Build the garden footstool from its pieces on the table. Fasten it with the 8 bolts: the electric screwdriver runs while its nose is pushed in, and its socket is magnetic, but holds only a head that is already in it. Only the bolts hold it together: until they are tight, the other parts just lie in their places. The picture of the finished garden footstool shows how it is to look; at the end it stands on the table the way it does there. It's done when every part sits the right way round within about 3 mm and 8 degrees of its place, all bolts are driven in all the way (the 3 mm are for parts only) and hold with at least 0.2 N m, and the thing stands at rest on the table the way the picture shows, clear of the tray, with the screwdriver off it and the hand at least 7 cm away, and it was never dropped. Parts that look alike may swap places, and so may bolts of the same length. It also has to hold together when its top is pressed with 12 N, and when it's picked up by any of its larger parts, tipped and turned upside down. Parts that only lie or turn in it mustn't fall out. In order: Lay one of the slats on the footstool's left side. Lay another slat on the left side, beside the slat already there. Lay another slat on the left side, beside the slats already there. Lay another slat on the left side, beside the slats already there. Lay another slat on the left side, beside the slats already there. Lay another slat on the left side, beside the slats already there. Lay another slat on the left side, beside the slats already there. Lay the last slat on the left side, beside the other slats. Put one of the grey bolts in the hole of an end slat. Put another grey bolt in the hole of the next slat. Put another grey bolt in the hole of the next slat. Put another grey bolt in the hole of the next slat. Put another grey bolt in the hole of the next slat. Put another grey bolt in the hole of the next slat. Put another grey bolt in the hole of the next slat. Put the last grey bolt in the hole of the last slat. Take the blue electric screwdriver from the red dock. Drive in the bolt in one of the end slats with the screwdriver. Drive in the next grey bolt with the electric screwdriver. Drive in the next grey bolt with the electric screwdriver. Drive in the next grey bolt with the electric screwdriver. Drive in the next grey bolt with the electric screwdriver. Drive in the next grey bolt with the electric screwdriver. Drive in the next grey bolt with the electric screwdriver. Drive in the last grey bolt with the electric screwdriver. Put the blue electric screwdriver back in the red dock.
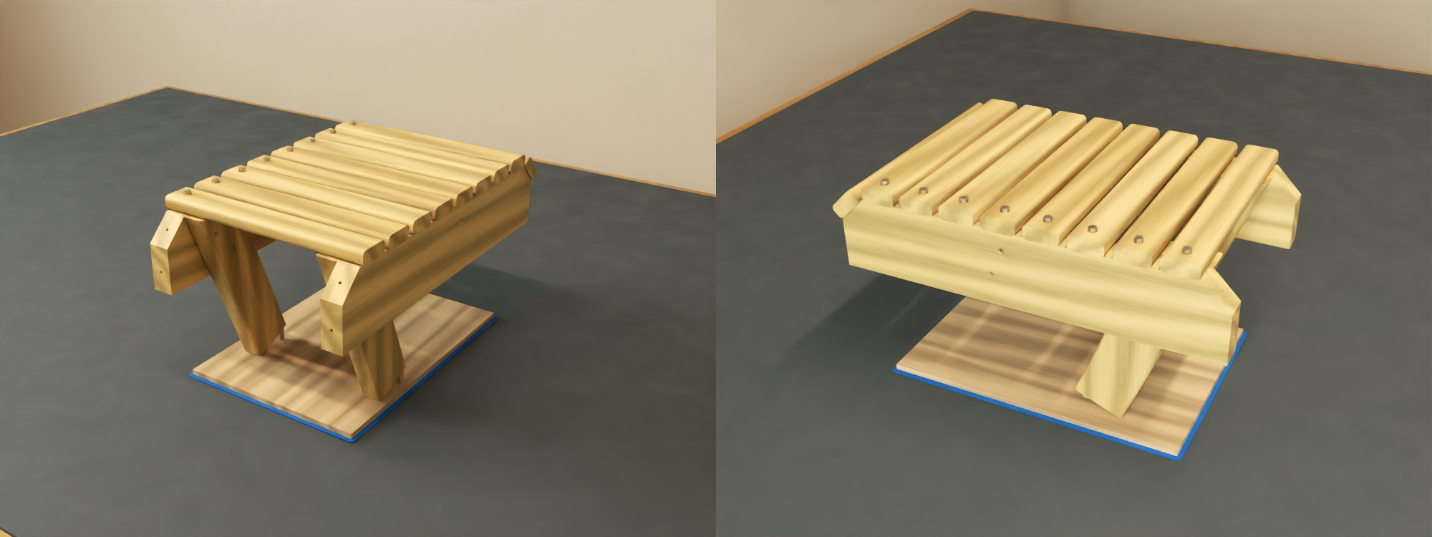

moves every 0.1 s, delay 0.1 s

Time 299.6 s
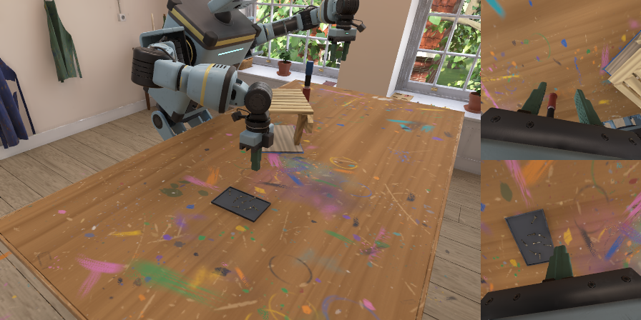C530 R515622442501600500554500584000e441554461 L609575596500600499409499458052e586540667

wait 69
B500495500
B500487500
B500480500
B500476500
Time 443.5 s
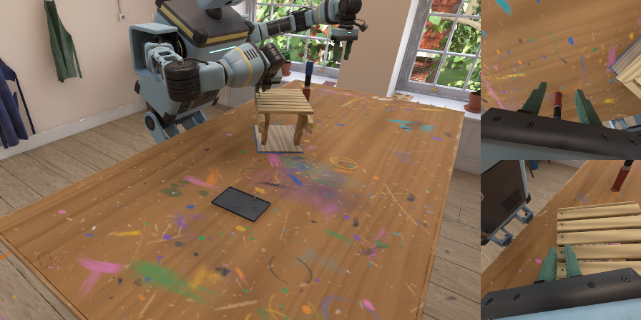C530 R521593541491570571598496517015e463562458 L614576602500600499409499458052e577542666

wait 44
R500498496
R499494489499500499500
R498492477497499497515
R497494463493499494500
R497498453490499492500
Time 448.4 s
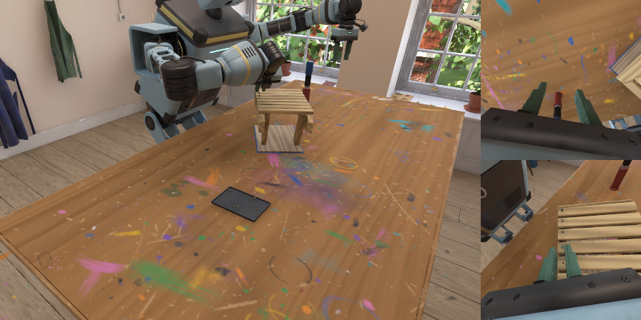C530 R521590533493573568598493518022e458559456 L614576602500600499409499458052e577542666

R497501448487498490500
R496504446485498489500
R496505446484497488500
R496507446483497488500
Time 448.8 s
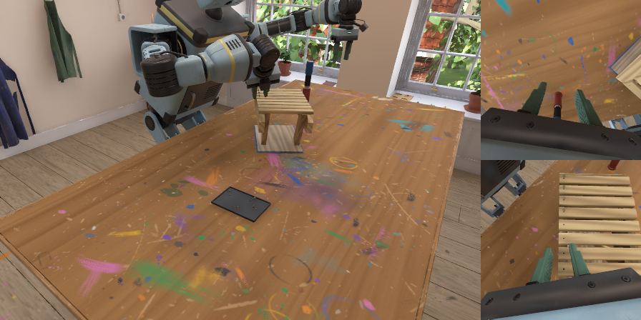C530 R519591510504585553596482523030e446556452 L614576602500600499409499458052e577542666

R497509445481496488500
R497512446480496488500
R499514448480496489500e475497497
R499517449479496490500
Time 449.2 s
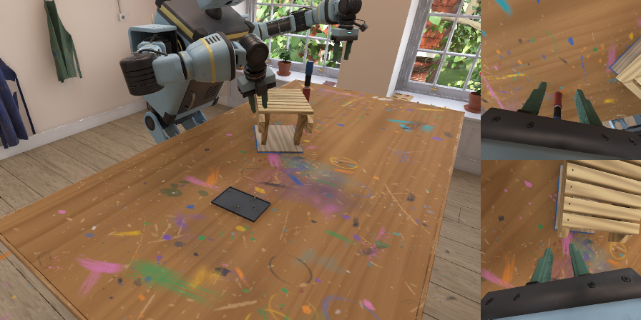C530 R518596487518594528590473535030e434555450 L614576602500600499409499458052e577543666

R499518449478496490500
R498519450478496490500
R496523450478496492500
R496525451478496493500
